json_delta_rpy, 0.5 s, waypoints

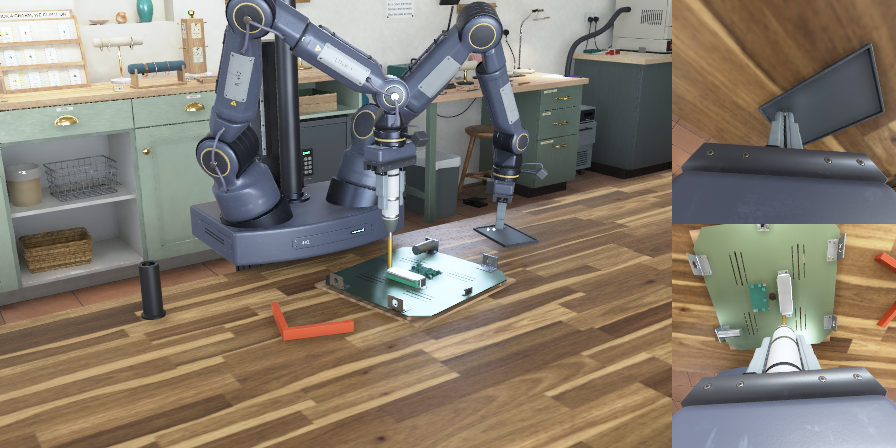R 335 39 179, 1 0 -100, 20 -98 0, 35. L 212 475 16, -5 -5 -100, 68 -74 0, 2. Base. Camera 1546 -836 614, -81 50 -31, 53 85 -2

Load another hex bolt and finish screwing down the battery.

{"right": {"position": {"x": 1.7, "y": 0.8, "z": 0.4}, "rotation": {"roll": 0.0, "pitch": 0.4, "yaw": -0.1}, "grip": 0.00}, "left": {"position": {"x": 0.0, "y": -0.4, "z": -0.9}, "rotation": {"roll": 0.0, "pitch": -0.1, "yaw": 0.0}, "grip": 0.00}, "base": {"forward": 0.1, "left": -0.2, "turn_left": 0.0}}
